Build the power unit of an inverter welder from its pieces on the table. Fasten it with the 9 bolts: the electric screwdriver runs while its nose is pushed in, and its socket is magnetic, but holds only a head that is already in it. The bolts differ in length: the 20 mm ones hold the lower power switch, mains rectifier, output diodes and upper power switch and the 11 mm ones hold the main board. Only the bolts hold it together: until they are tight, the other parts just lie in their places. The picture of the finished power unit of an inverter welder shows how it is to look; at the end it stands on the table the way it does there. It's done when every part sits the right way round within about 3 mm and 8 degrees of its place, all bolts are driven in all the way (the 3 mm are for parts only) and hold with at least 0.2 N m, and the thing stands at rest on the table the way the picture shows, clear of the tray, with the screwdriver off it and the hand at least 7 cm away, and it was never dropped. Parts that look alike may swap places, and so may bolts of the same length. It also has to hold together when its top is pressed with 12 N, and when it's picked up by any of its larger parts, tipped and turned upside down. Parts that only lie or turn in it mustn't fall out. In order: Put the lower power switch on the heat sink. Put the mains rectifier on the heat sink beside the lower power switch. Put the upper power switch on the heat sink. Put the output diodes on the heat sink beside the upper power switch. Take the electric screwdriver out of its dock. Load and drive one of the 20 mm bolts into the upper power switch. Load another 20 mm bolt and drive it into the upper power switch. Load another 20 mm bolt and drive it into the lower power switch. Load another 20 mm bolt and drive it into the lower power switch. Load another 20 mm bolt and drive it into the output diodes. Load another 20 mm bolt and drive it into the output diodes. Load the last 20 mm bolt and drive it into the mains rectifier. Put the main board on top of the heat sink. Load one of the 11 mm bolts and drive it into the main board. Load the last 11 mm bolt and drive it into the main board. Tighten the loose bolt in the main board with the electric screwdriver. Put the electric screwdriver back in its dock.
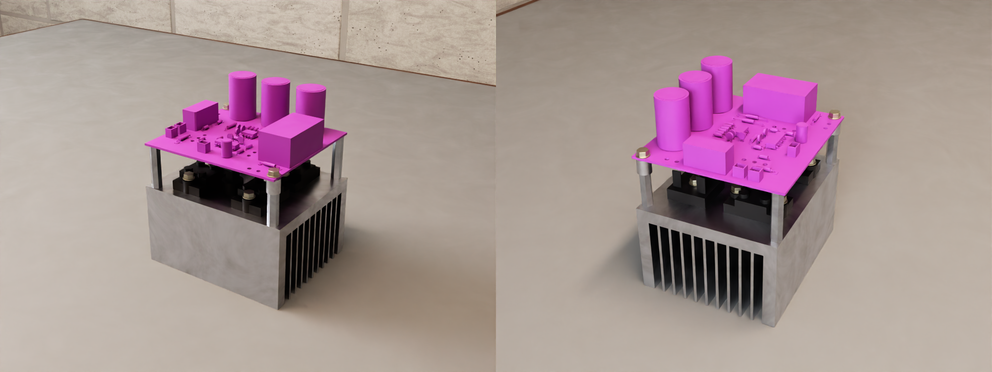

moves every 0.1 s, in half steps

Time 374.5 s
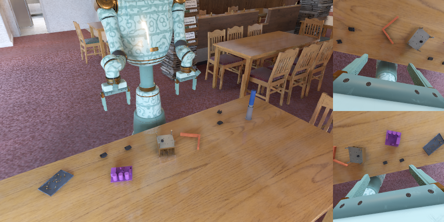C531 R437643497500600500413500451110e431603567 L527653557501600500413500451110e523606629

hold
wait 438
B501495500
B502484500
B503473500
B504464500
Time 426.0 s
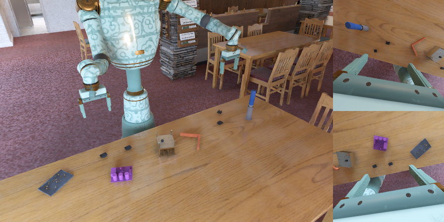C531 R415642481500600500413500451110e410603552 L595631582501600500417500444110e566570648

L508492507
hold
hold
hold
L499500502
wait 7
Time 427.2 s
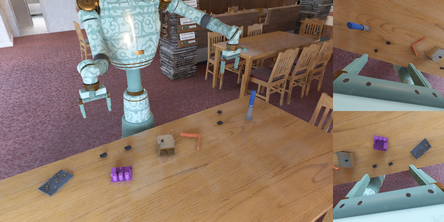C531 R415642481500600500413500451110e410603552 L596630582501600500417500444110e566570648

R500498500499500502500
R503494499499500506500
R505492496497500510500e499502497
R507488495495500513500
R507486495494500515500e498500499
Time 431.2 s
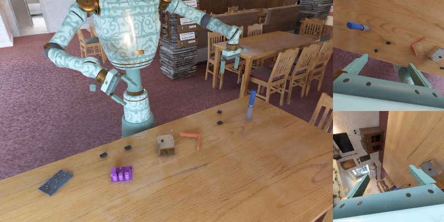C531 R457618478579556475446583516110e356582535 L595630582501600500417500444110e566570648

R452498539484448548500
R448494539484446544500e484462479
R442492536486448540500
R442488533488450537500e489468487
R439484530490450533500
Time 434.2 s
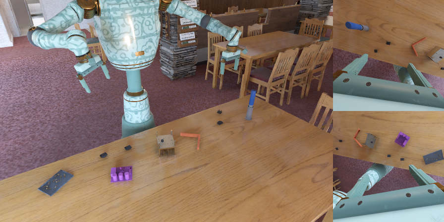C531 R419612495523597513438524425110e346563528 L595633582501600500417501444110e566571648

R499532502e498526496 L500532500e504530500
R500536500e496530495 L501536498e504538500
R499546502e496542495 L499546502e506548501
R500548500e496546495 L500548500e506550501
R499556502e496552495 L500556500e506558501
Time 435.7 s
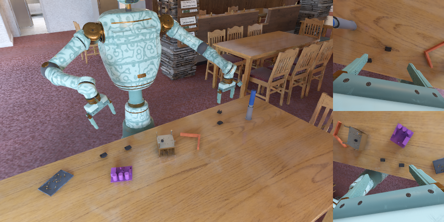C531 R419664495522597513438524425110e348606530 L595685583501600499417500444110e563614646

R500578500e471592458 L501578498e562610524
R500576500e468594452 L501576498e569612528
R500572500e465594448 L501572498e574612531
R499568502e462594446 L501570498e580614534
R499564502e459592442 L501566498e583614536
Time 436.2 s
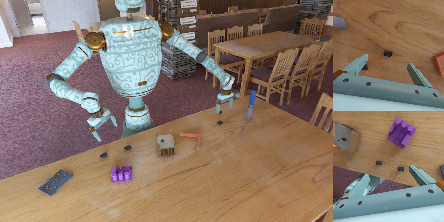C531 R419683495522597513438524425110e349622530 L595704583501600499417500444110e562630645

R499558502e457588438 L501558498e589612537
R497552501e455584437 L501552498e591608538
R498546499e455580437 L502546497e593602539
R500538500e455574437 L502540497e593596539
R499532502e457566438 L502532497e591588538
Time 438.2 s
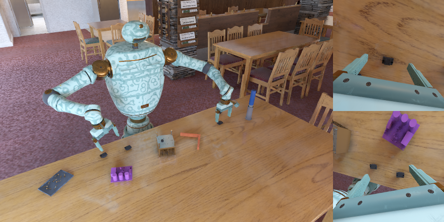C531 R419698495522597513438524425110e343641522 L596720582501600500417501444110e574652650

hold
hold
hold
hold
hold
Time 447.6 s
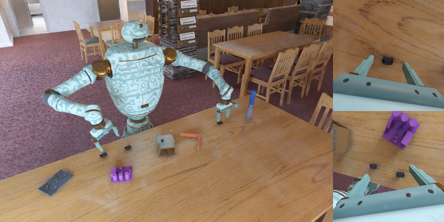C531 R419699495522597513438524425110e343641522 L595720583501600500418500443069e574652650

L489518515500498500500
L487526518500496500500
L488530514
L491532511500498500500
L497528505
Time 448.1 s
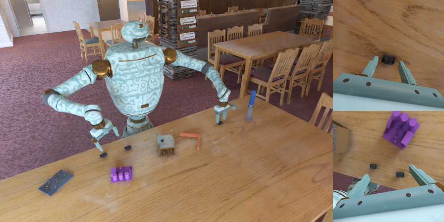C531 R419699495522597513438524425110e343641522 L593727586501600500419501442056e573653653

L499522502
L500514500
hold
L497502501
L497500501500500500476
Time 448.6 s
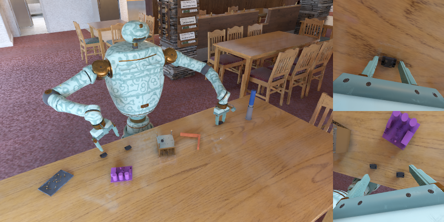C531 R419699495522597513438524425110e343641522 L592731586501600500419501441056e572655652

hold
hold
hold
hold
L500498500500500500492
hold
hold
L500500500
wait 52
R509498505500496496500 L499492502
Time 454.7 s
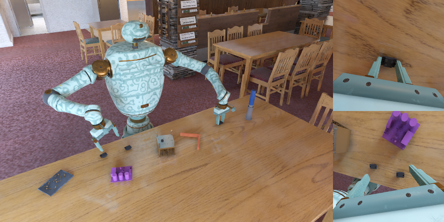C531 R419699495522597513438524425110e343641522 L592731586501600500419501442039e572655652

R522496510499494490500 L500484500
R540492518499488481500 L500472500
R557488528500482472500 L498460499
R571486536501478466500 L488454493497508505500
R578486538501476462500 L472456484495518509500
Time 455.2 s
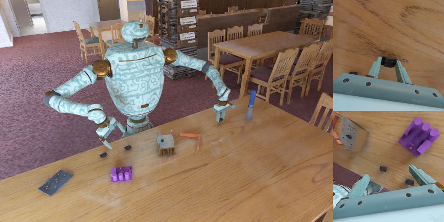C531 R431697501538591517454534418110e344644522 L591723585500600499418499443039e573651654

R582484538500476461500 L451462472491532516500
R582482538498476460500 L432468461488546521500
R582482538494478458500 L417474455486554524500
R582482538493478457500 L411478451485558526500
R582482538493480457500 L407478449484560528500
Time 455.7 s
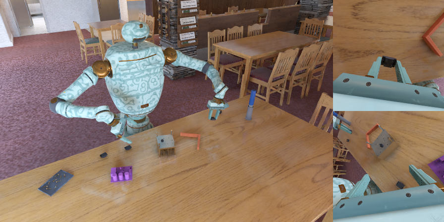C531 R452692510564573525486543411110e349655522 L574715575480598493404479481039e573652650

R580480537493482457500 L407476449480558527500
R580480537491484456500 L409476450475556527500
R579480539489484455500 L411474451472556525500
R579480539488486456500 L410474453468554523500
R580480537486490455500 L411474451465552524500
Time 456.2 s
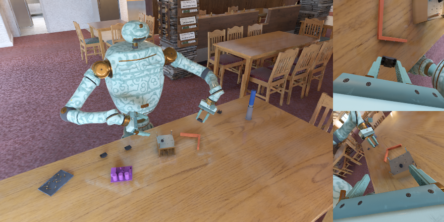C531 R473687520583547532516534407110e359670526 L550709562454588489416460537039e571660640

R580480537486492455500 L411474451463552525500e476544458
R578480538486492455500 L411474451461550524500
R575482534488492461500e567564543 L411474451458546522500
R568486530490494469500 L411472451455544522500
R558494527493496480500 L411472451452542523500
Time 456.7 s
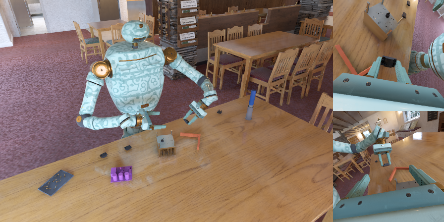C531 R493683529592519535532515407110e376687535 L526702549431571486451468581039e564671629

R551500524495500488500 L411472451450540522500
R542504519499500495500 L417476455452534519500e447548456
R535504515 L425478462458530517500
R525504509 L445484471467524513500
R517502507 L464488482479516509500
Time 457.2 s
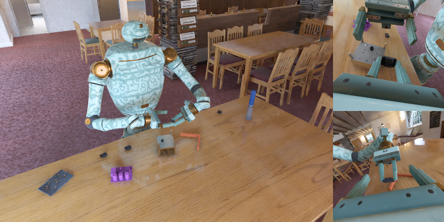C531 R504684533593514535534512407110e386691537 L506696538416553485482498598039e552681617

L482494492488508505500
R503500502
R500500500
L500498500
hold
hold
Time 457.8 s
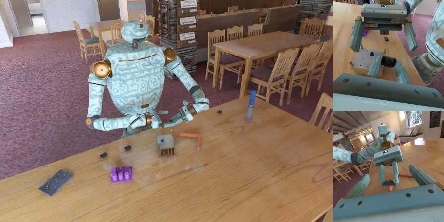C531 R505684534593515535534512407110e387691537 L504695537415550486485503599039e550682616

hold
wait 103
R494498499 L498500499505496499500
R487498495 L495502497513492494500
R470496488 L488502493522484485500
R454494480 L484504488533474479500
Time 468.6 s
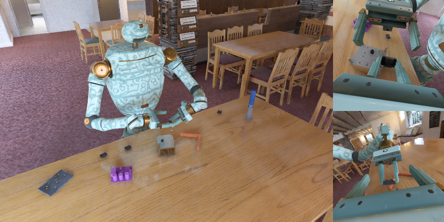C531 R502684532593515535534512407110e384690537 L503696536418556485479495598039e551681615

R436496470 L480504486542468476500
R427498463 L478504485545464473500
R419498456 L479502484545458470500
R415498451 L481502485543456469500e506466450
R412500449 L481502485540452470500
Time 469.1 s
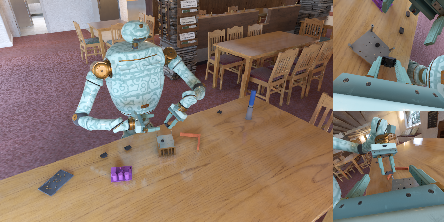C531 R480683521593515535533511406110e368685536 L498697531443581488440469573039e554673605

R413502447 L478502485539450469500
R414500448 L478502485534448469500
R414498448 L481500485530448469500
R418498453 L483500486525446468500
R425500457 L481500485523444467500
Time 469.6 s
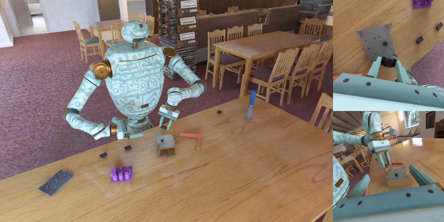C531 R458683508593515535534511406110e355677537 L493698527473596492407477528039e552661589

R443500467 L481502485519444467500e465452436
R462500478 L483502486516446468500
R481500489 L487510490513454473500
R493500496 L491520492509464480500
L495530497504478489500
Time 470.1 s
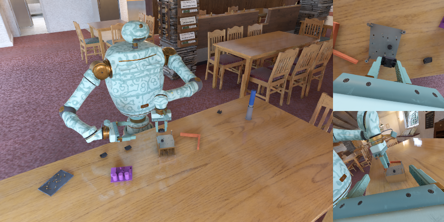C531 R451683504592515535534512407110e351674537 L490702524499600499401499486039e543650575

L497536501501490494500
L498532503
L499522502
R500498500 L500512500
hold
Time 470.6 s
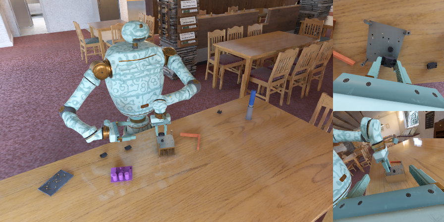C531 R451683504592515535534512407110e351674537 L489708524501600499401501484039e540654575

hold
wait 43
L498502499
L498506499
L498512499e493516505
L500518500500502500500
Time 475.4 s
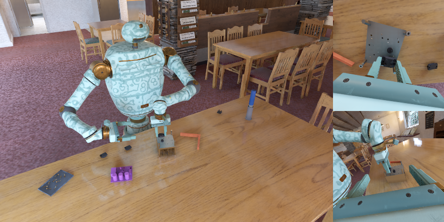C531 R451683504592515535534512407110e351674537 L489710524501600499401501484039e540655575

L499520502
L497518501
L498514499
L500510500
L502508501
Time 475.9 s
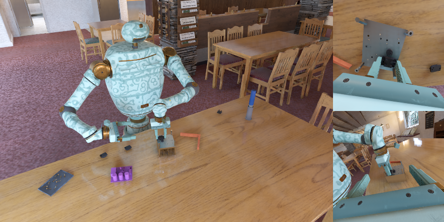C531 R451683504592515535534512407110e351674537 L489714524501600499401501485039e538658576

L502506501
L500504500
L499502502
hold
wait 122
L499502502500500500514
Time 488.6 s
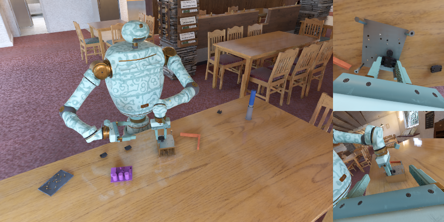C531 R451683504592515535534512407110e351674537 L489714524501600499401501485039e538658576

L499502502500500500504
hold
L500500500
L500498500
L500490500
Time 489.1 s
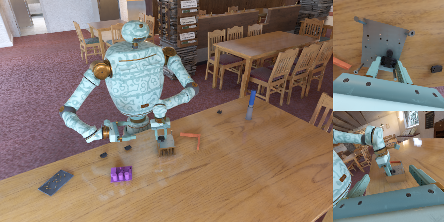C531 R451683504592515535534512407110e351674537 L489715524501600499401501485043e538659576

L500480500
L501466503
L501456503
L501448503
L505448503
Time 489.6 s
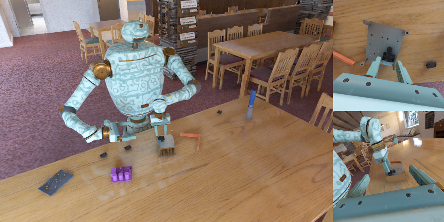C531 R451683504592515535534512407110e351674537 L489706524501600499401501485043e540653575

L515458513500496500500
L529472526500494500500
L549488540502490501500
L565500551502488501500e561504551
L574510561502486501500
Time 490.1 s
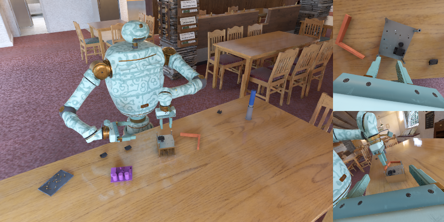C531 R451683504592515535534512407110e351674537 L499700531501600499402500478043e551649581

L576514564500486500505
L575514566500486500500
L576514564503486499497
L574514563503484499500e549506583
L574516563502484501500
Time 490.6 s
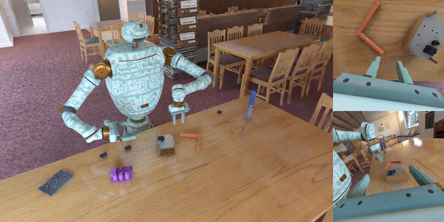C531 R451683504592515535534512407110e351674537 L518703548501600499406500466045e567650601

L575516566500484500500
L577514567501486498500
L575514566501486498500
L574516563502486501500
L574516563500484500500
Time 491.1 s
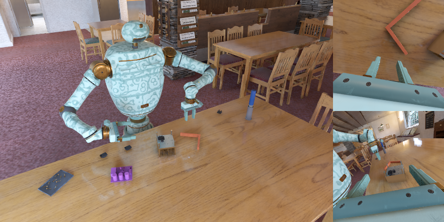C531 R451683504592515535534512407110e351674537 L538707565500600499411500454045e576648626

L576516564500484500500
L576514564501486498500
L577512563501486498500
L577512563500486500500
L577512563500486500500
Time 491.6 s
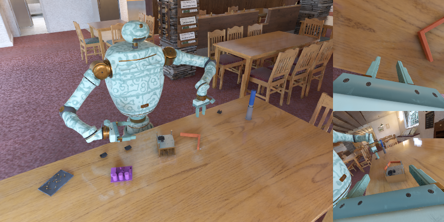C531 R451683504592515535534512407110e351674537 L558711582501600499418500442045e577641650

L576514564500484500500
L574514563502484501500
L575514562500486500500
L575514562500486500500
L576514564501484498500
